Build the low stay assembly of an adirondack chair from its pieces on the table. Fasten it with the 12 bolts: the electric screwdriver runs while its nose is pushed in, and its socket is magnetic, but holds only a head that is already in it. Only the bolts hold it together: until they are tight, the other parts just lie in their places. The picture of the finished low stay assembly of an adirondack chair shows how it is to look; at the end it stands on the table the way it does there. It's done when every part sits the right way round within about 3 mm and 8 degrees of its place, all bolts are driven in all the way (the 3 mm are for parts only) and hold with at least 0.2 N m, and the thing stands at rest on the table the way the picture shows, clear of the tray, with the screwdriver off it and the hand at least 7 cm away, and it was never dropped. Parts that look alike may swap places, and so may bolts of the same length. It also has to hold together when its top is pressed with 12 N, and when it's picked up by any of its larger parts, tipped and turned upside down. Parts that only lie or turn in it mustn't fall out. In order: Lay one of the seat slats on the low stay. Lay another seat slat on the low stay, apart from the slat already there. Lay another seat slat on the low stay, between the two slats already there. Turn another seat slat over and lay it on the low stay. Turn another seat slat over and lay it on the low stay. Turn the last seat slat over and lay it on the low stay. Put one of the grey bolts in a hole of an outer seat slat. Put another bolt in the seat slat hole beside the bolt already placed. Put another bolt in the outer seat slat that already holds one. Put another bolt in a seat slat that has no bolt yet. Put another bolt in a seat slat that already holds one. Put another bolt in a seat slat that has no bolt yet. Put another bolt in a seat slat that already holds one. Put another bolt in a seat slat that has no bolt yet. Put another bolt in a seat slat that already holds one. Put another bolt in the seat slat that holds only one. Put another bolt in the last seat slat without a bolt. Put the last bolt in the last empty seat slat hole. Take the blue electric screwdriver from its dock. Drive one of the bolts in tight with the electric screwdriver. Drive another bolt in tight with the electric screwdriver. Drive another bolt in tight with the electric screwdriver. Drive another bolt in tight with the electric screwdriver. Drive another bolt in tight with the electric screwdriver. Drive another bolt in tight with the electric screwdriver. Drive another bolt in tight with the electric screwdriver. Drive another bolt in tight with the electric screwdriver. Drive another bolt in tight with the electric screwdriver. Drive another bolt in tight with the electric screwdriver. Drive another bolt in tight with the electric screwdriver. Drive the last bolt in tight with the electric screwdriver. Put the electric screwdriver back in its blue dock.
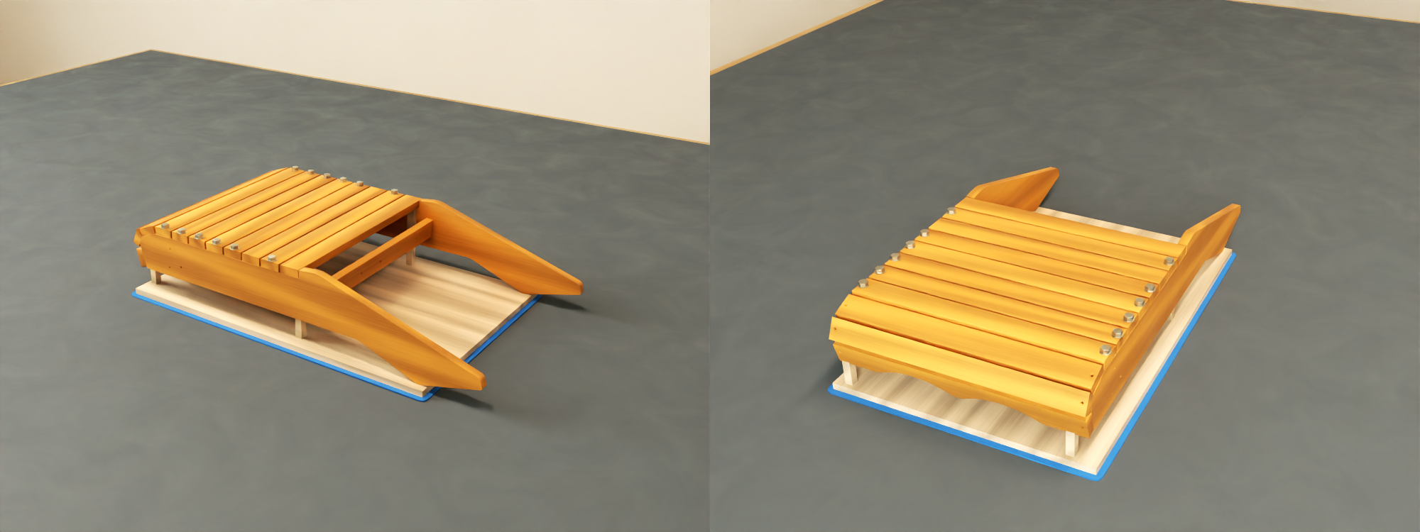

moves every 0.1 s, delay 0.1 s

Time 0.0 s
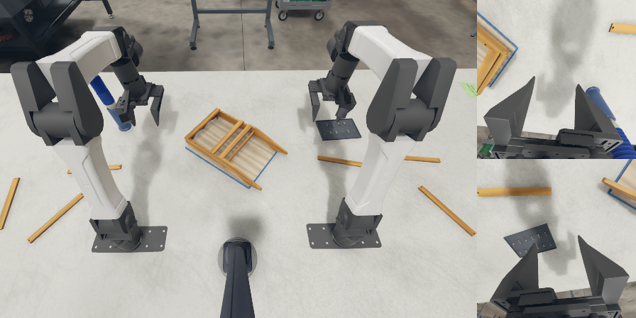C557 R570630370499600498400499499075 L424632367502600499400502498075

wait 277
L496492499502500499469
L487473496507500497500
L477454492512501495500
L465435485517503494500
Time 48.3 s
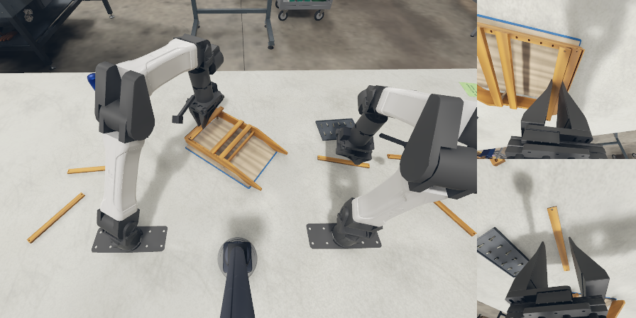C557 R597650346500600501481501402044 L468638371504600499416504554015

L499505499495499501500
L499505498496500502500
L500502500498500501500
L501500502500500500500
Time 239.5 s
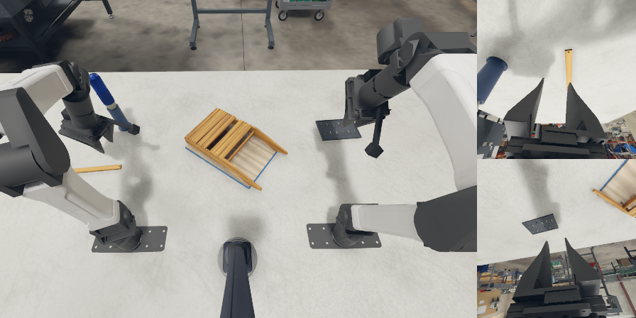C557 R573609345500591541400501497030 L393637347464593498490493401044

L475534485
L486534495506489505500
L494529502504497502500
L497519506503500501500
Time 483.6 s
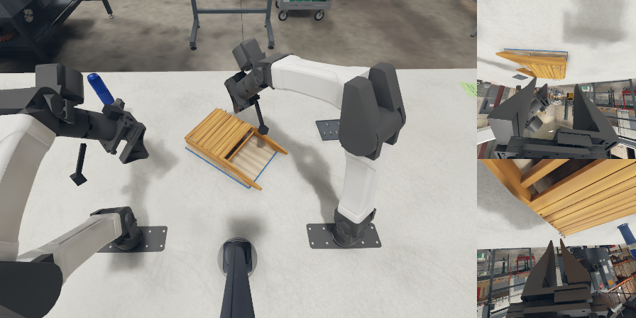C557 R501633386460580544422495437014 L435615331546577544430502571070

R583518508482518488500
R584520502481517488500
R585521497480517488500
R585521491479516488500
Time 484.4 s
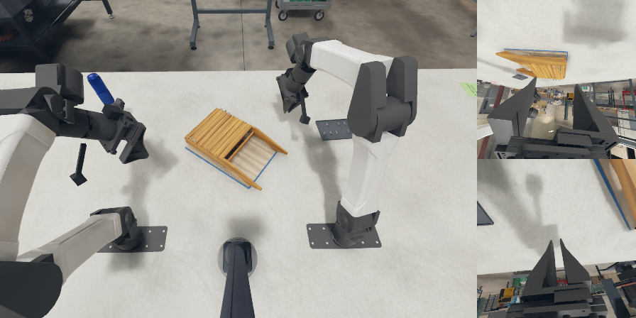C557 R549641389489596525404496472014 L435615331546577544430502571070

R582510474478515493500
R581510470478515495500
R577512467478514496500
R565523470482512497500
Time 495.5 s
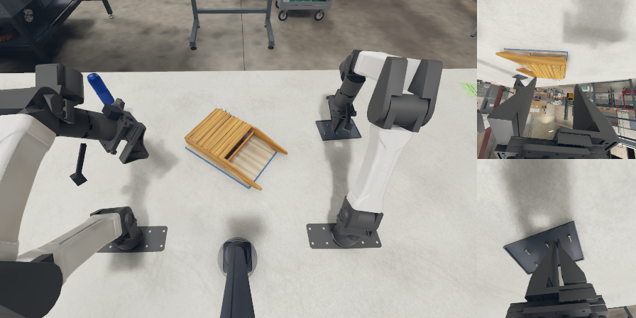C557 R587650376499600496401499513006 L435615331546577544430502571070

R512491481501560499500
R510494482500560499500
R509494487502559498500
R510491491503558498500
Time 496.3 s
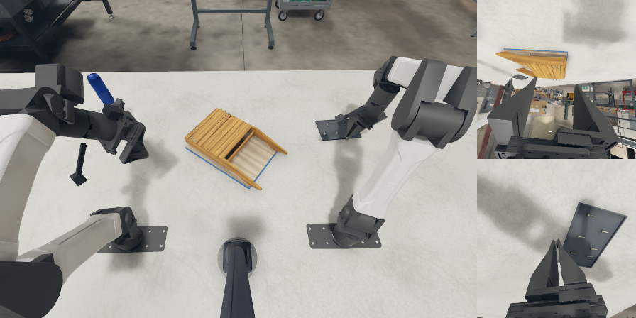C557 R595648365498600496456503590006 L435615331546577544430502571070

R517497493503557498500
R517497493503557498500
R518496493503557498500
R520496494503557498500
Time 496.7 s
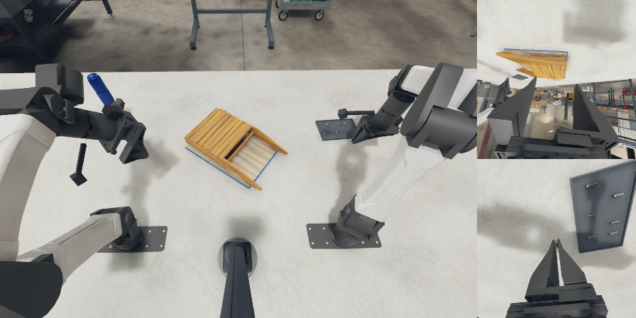C557 R600649361498600496503504600006 L435615331546577544430502571070

R521496493503556498500
R521497492502554498500
R519499493503548498500
R517502494504539498500
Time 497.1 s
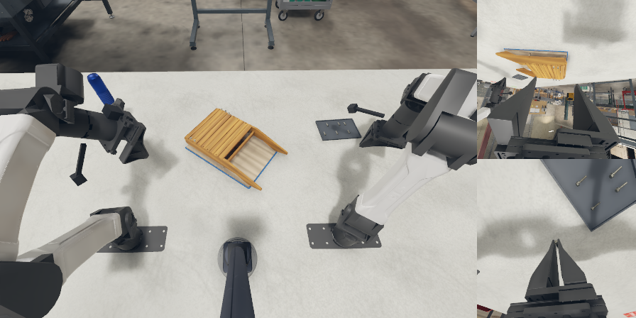C557 R605649358498600497547504588006 L435615331546577544430502571070

R514506498506528497500
R512510503507516497500
R509512506507508497500
R506512507506502498500
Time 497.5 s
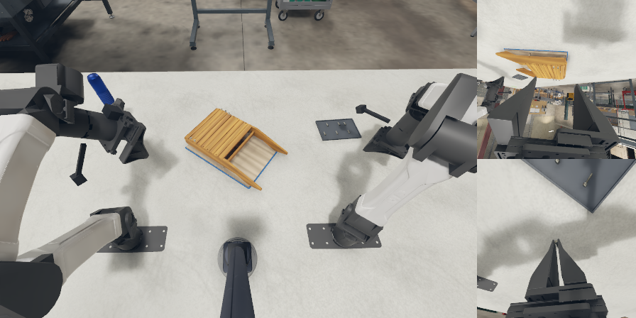C557 R607652356499600498564502577006 L435615331546577544430502571070

R504508506
R503503504503500500500
R502500503
hold
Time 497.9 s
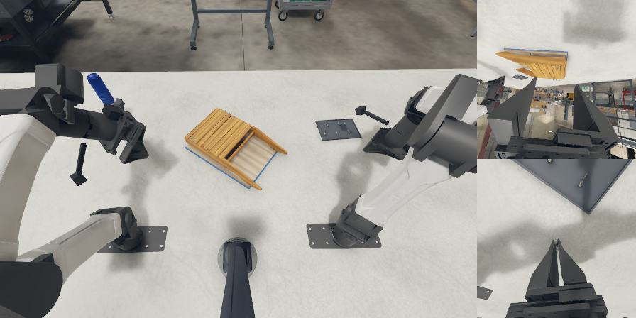C557 R608653357501600501564498577006 L435615331546577544430502571070

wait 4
R499505500499500501500
R498511499497500502500
R497515498496500503500
R497516498495500503500
R497515498
R498511499497500502500
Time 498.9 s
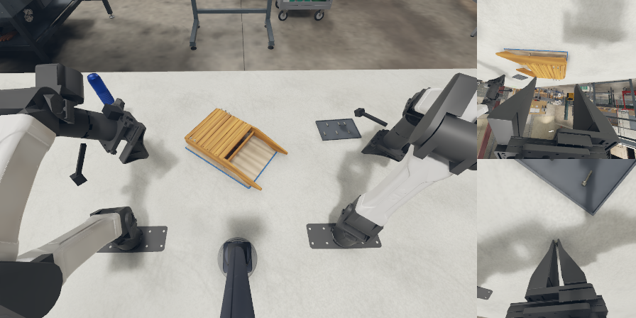C557 R608656356499600498564503577006 L435615331546577544430502571070

R500506500
R501503501500501500500
R501501501
hold
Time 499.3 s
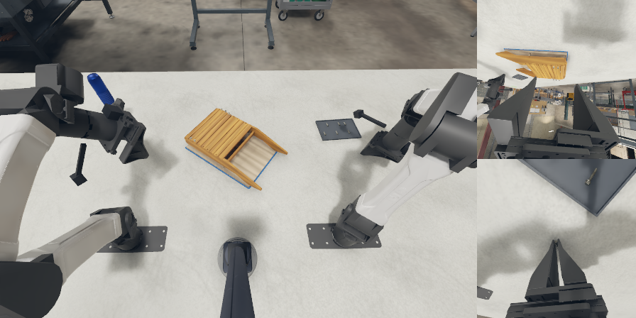C557 R607657356498600497564504577006 L435615331546577544430502571070

hold
hold
hold
hold
R500503501500500500500
R499506499498500501500
R499507499
R499508499
R500506499
R500503500499500500500
R500502500500500500500
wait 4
R500502500500500500514
R500502500500500500506
hold
hold
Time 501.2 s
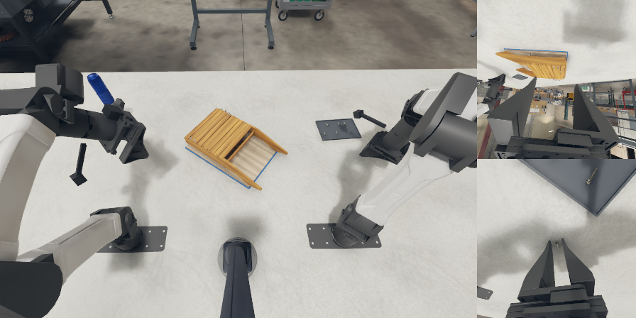C557 R607657356498600497564504577015 L435615331546577544430502571070

hold
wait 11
R499493499499497499508
R497478497499492498500
R494472493497480497500
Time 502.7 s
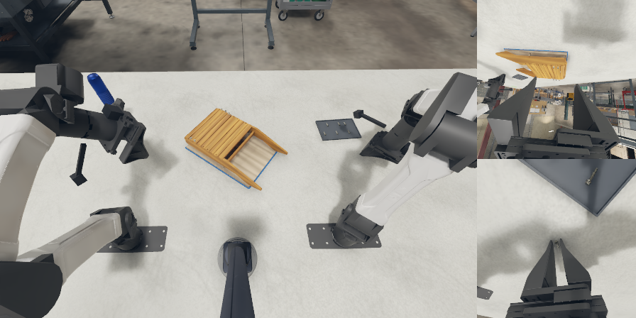C557 R607657356498600497564504577020 L435615331546577544430502571070

R493476490495465497500
R492480487494452497500
R491486482493444498500
R492490478491440500500
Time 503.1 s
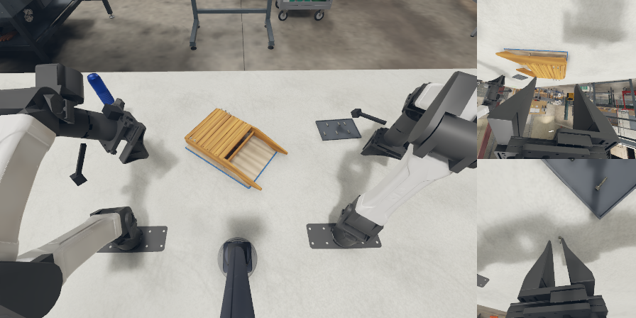C557 R605652354501600493544506590020 L435615331546577544430502571070

R494489478490440501500
R497488480491440501500
R499489482491441502500
R500491483490441503500
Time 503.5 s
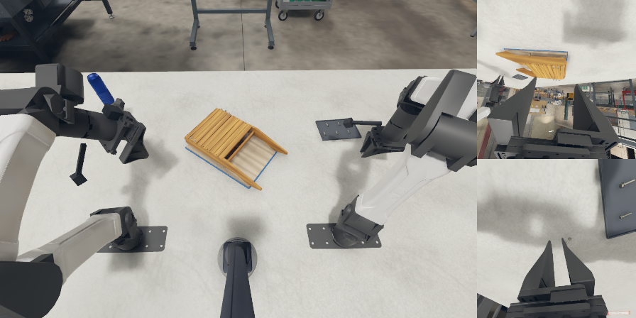C557 R603649350505599488496512599020 L435615331546577544430502571070

R502492485490442504500
R503493488490442505500
R505494490490442506500
R506495492489442506500
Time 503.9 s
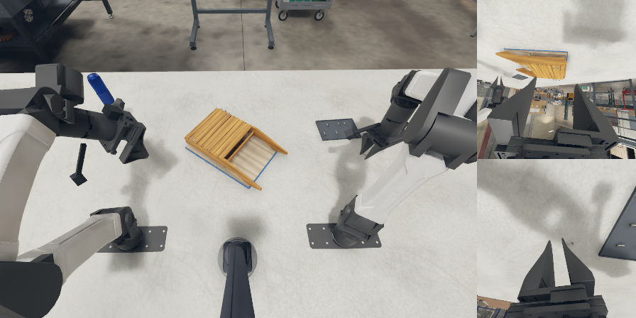C557 R602648347508599486455517588020 L435615331546577544430502571070

R507496495489442507500
R508497498489442507500
R509499502489443507500
R510501505489443507500
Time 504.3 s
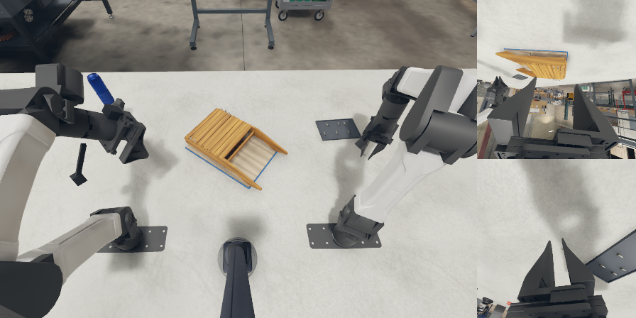C557 R603646345511598483419519556020 L435615331546577544430502571070

R512502509488443506500
R513504513488443506500
R515505517488443504500
R515506520488443503500
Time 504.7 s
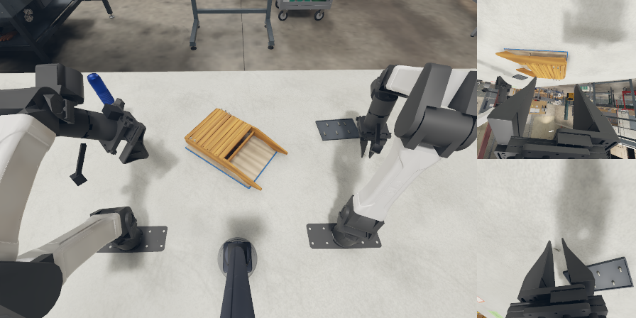C557 R604647347514597480402516511020 L435615331546577544430502571070

R516507522487444502500
R515508525486444502500
R515508529485445501500
R513508529486450500500
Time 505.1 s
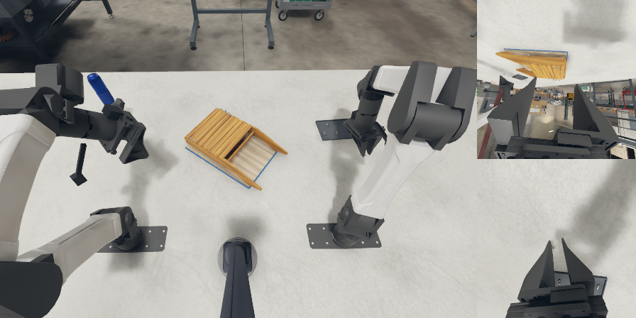C557 R606649350520595477407510464020 L435615331546577544430502571070

R511508527488457499500
R508507523490467499500
R506506517493477498500
R504505511495485498500
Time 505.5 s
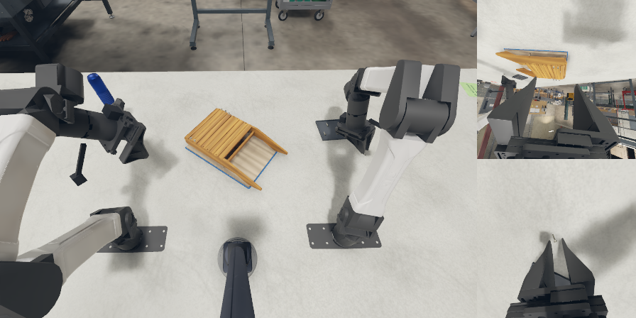C557 R608651356528593475430502428020 L435615331546577544430502571070

R502504505495490498500
R501502501496494499500
R500502500498498500500
R500501499499500500500
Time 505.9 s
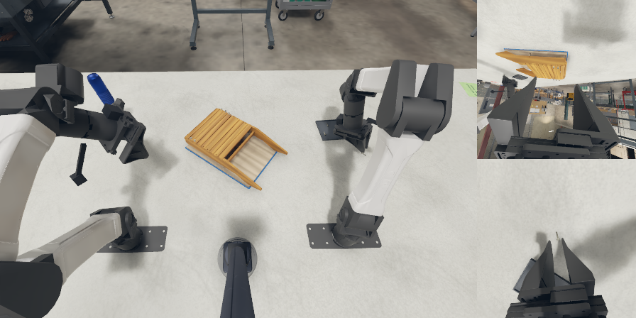C557 R609652357530592475436500423020 L435615331546577544430502571070

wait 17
R500502499
R503506495496498501500
R506510492492497503500
R507511492491496503500
R506511493
R503507496495498502500
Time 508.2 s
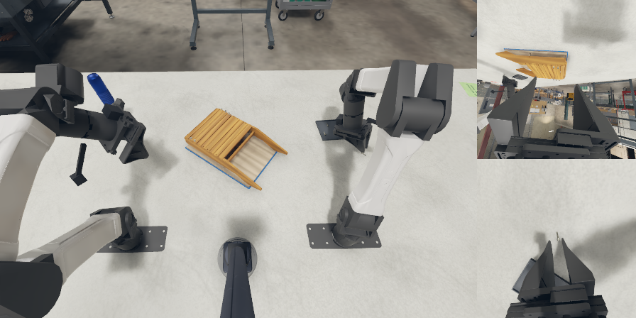C557 R609653357530592473437498422020 L435615331546577544430502571070

R500501501499499500500
R499498503501500500500
hold
hold
R500498502501500500500
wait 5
R500504500499500500500
R500510498497500501500
R500513497495500501500
R500514496
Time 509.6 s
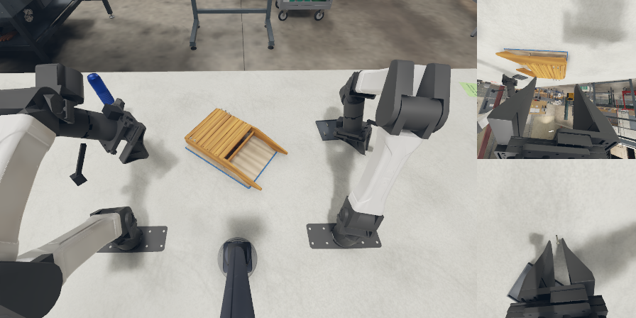C557 R610654356529591471438495422020 L435615331546577544430502571070

R499511497496500501500
R500504500499500500500
hold
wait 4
R500502500500500500480
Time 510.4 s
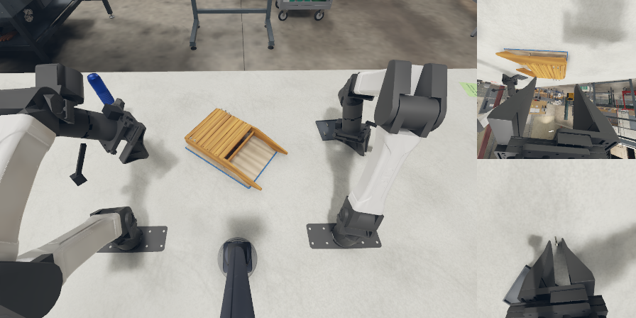C557 R610655356529591469438494422020 L435615331546577544430502571070

hold
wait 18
R497487501501500501500
R493467504503501501500
R481459517511503502500
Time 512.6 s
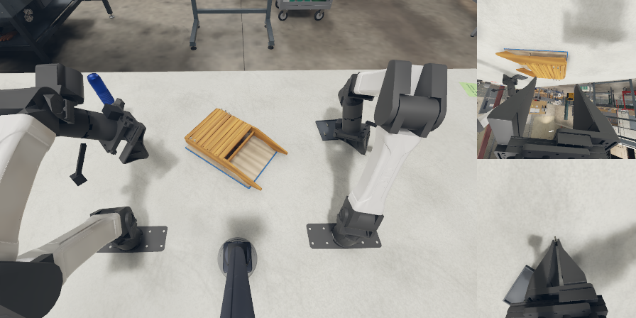C557 R610655356530590469438494422006 L435615331546577544430502571070

R466460537523506502500
R448472550533508503500
R433491553536509505500
R426503551535510509500
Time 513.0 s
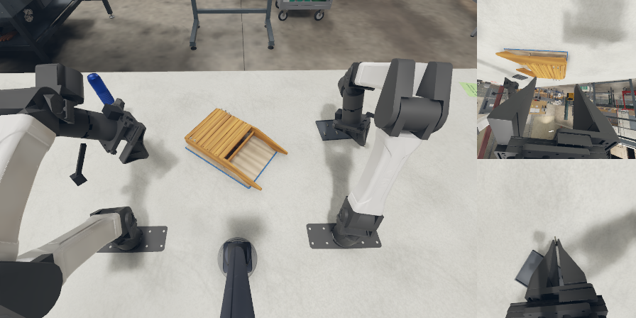C557 R603646363529594483437505422006 L435615331546577544430502571070

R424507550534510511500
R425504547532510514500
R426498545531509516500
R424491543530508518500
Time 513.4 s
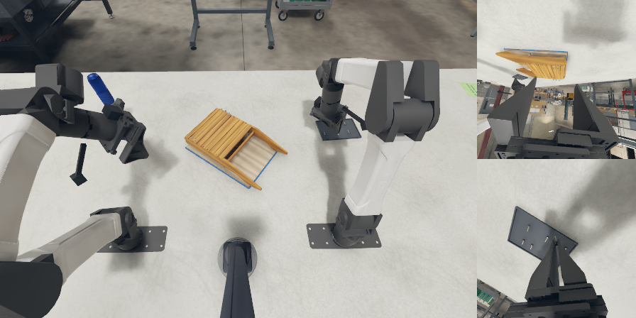C557 R583649376521597507433520428006 L435615331546577544430502571070

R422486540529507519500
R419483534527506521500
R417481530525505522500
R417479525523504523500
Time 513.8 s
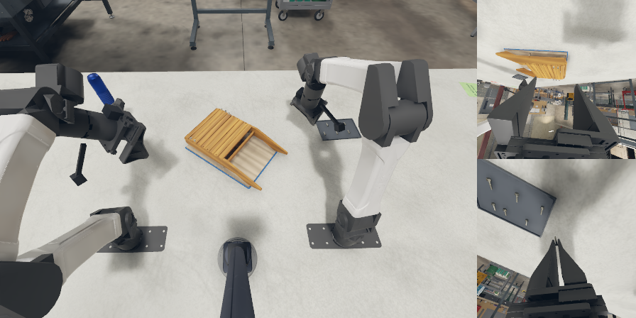C557 R563647386508595529428525436007 L435615331546577544430502571070

R418476521521504524500
R418474516519503525500
R419473512518502526500
R419470508516501527500
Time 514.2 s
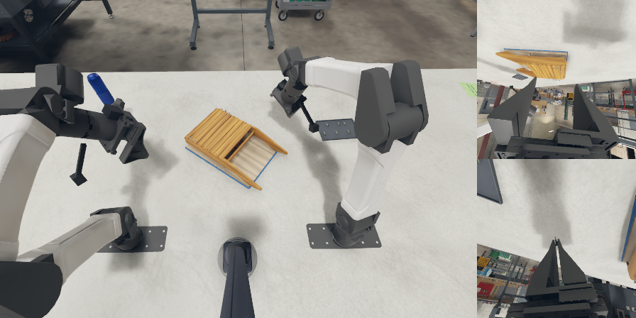C557 R544644390494590543423523440006 L435615331546577544430502571070

R419468505515500528500
R419464501513499528500
R419461496512498528500
R420458491510497529500
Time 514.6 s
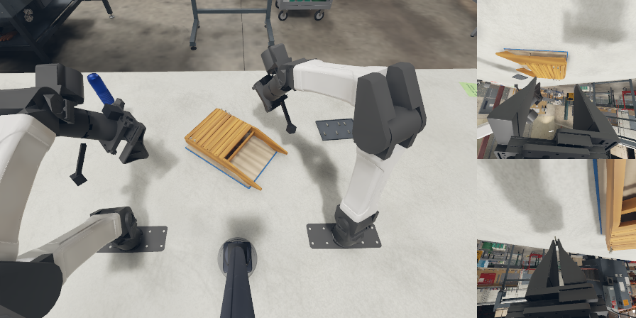C557 R523639392476581553420514441006 L435615331546577544430502571070

R423458488509497529500
R431476489507497526500
R442502491505497522500
R461522494503498514500
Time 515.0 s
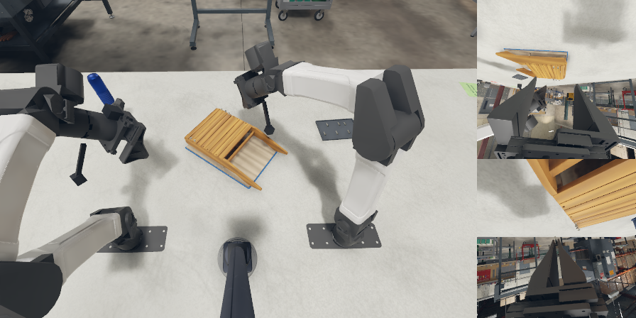C557 R500630389455568557421500438006 L435615331546577544430502571070

R481532496501499507500
R494530500500500502500
R499525501500501500500
R500513501
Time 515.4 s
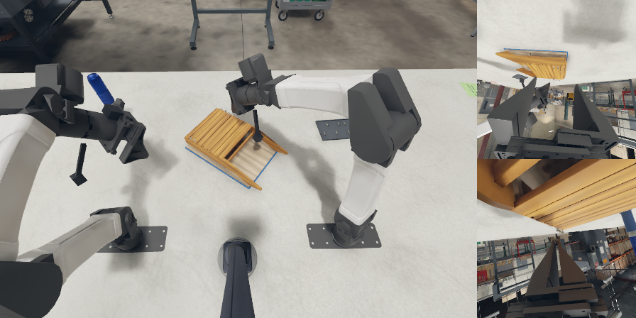C557 R495635387449564558422495437006 L435615331546577544430502571070

R500501501501500500500
R499497501
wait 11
R499501501
R497508503500500500500
R496511504
R496512503
R497510502
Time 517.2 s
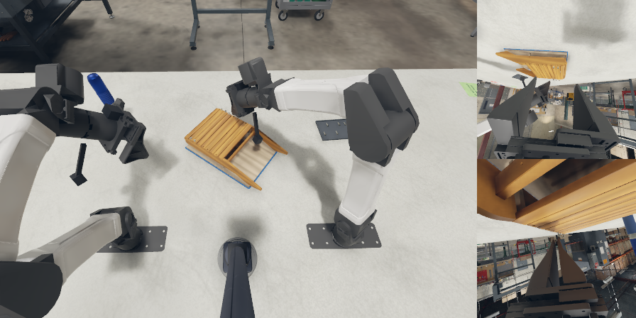C557 R495637387449564558422496437006 L435615331546577544430502571070

R498505500
R499501499
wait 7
R501502497499499498500
R503505495498498496500
R503504495498499497500
R501501498499499499500
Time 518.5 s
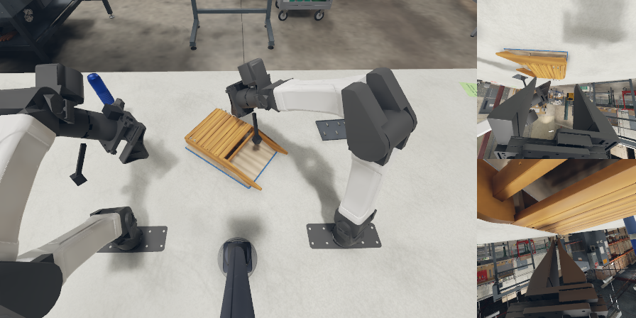C557 R495638387450564558422496437006 L435615331546577544430502571070

R500499500500500500500
R499498501
hold
hold
hold
hold
hold
R499497501
R498495504503499500500
R497493506504498501500
R497494504503499500500
R498496502501500500500
hold
R498497501
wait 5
R498502501500500500500
R498511500498500498500
R498516500497500498500
R499518500
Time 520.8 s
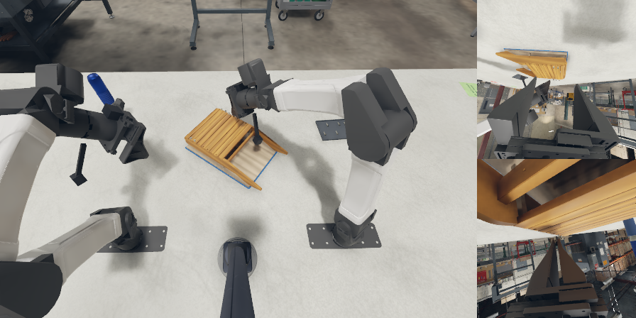C557 R495638387450565557423496437006 L435615331546577544430502571070

R499514500
R498504500500500500500
R498497501
R498496500
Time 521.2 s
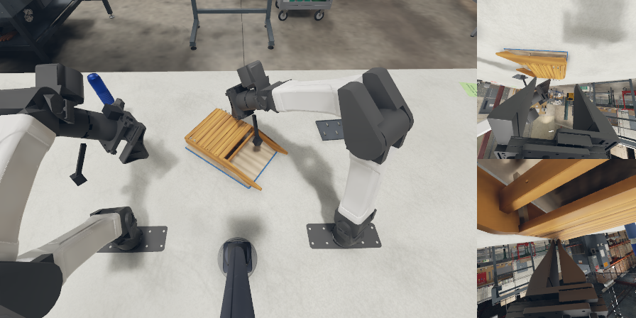C557 R495640387451566556423496437006 L435615331546577544430502571070

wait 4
R498497501
R496502503
R493507505501500501500
R494505504
R496500503
R497499502
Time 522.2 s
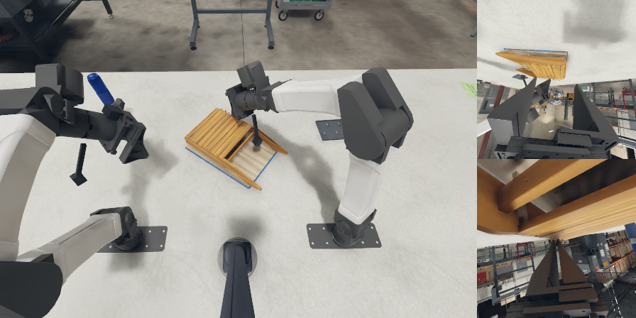C557 R495640387450566557423496437006 L435615331546577544430502571070

hold
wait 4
R498499501501500500514
R498499501501500500504
hold
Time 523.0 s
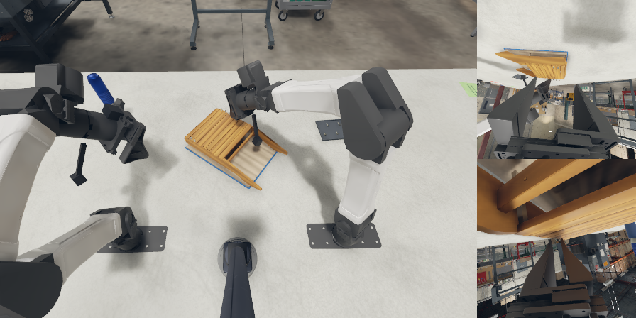C557 R495640387450566557423496437018 L435615331546577544430502571070

hold
hold
hold
hold
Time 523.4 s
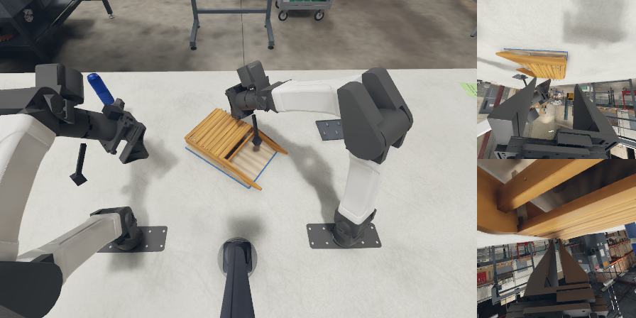C557 R495640387450566557423496437010 L435615331546577544430502571070

hold
hold
hold
hold
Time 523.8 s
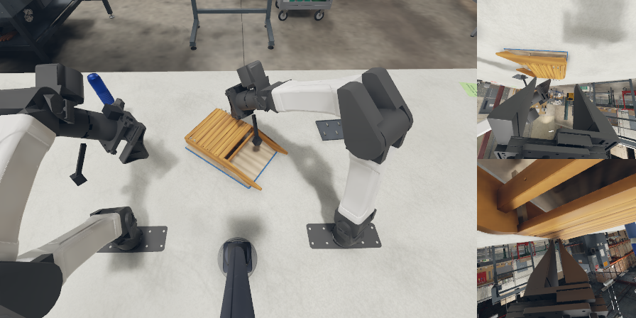C557 R495640387450566557423496437010 L435615331546577544430502571070

hold
hold
hold
hold
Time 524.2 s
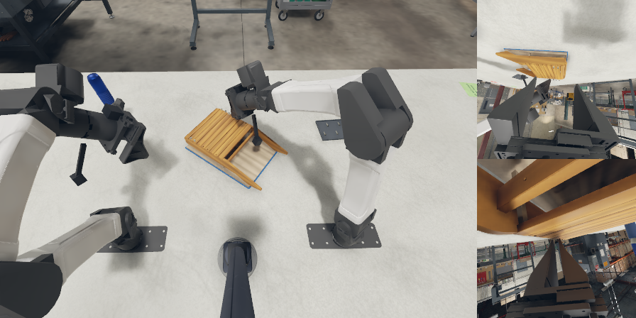C557 R495640387450566557423496437010 L435615331546577544430502571070

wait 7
R500489502
R504468504501501500500
R516462507498503497504
R533473513493506491500
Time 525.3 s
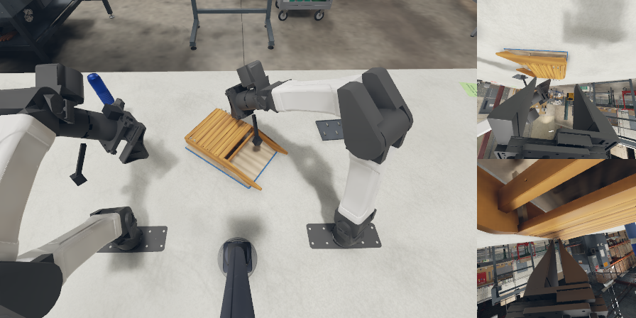C557 R495639387451567556422496437014 L435615331546577544430502571070

R551487518489509487500
R570506519486512485500
R582522514483514483500
R586533506480513482500
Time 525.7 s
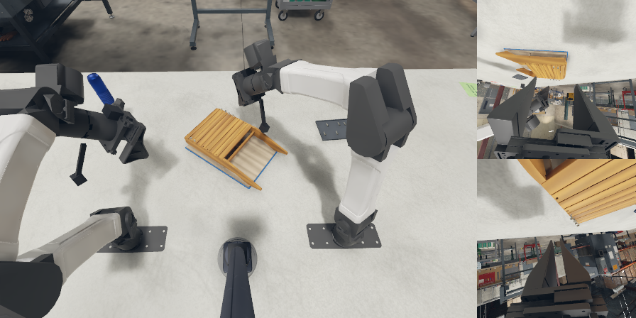C557 R505631394459571557417498444014 L435615331546577544430502571070

R586536500478512483500
R586531497478512485500
R586523496479512487500
R585518495480512488500
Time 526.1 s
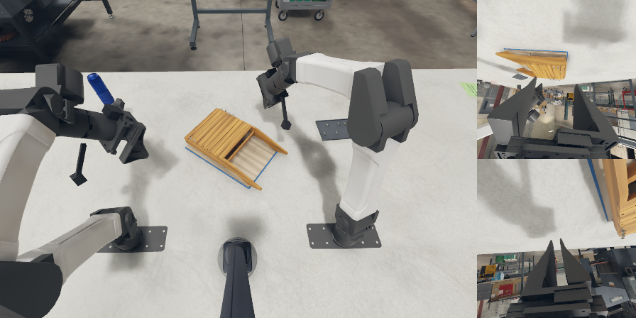C557 R529640396477585548410500456014 L435615331546577544430502571070

R582516491479511489500
R578517485478510490500
R577516478476510491500
R577513471475510492500
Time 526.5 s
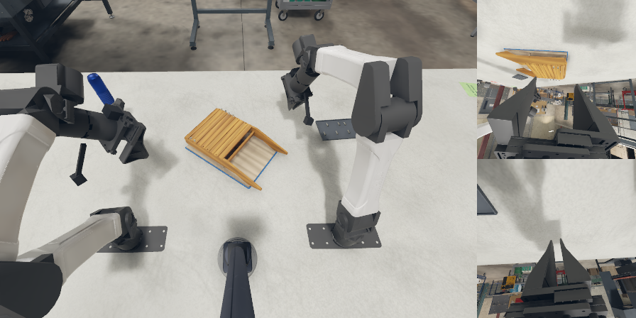C557 R554643396490593535405502470014 L435615331546577544430502571070

R577509466474511494500
R576505463474511495500
R573502459474511496500
R569501455473510498500
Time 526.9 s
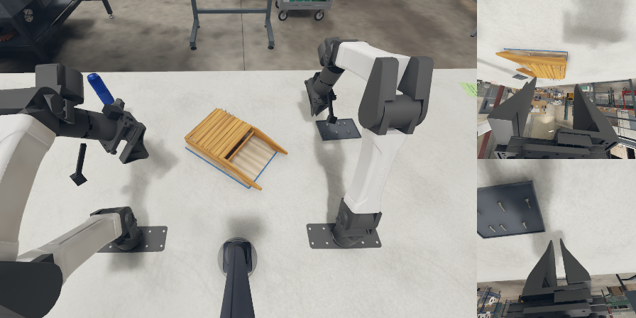C557 R575645389498599517402501482014 L435615331546577544430502571070

R560508456475509499500
R548524463481507500500
R532533475488505500500
R516532490496502500500
